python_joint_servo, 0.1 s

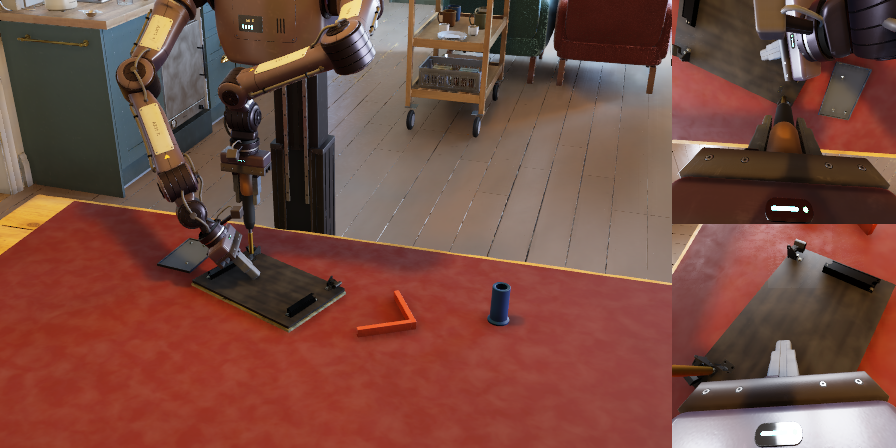R joints 52 10 -103 50 -35 21 -156, 428 64 31, -17 63 -76, 96 26 0, 0. L joints 82 14 -114 107 -67 -16 1, 332 18 178, 1 0 -100, 0 -100 0, 34. Torso joints 883. Base. Camera 1922 746 1007, -85 -27 -46, -30 95 -1
right.servo_j([0.913, 0.176, -1.800, 0.879, -0.612, 0.358, -2.721])
right.gripper.move(0.000)
left.servo_j([1.430, 0.246, -1.997, 1.862, -1.162, -0.271, 0.023])
left.gripper.move(0.034)
torso.move(0.883)
base.move(0.000, 0.000, 0.000)

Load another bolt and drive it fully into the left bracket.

right.servo_j([0.907, 0.166, -1.804, 0.863, -0.607, 0.356, -2.723])
left.servo_j([1.452, 0.256, -1.976, 1.889, -1.186, -0.253, 0.041])
left.gripper.move(0.000)
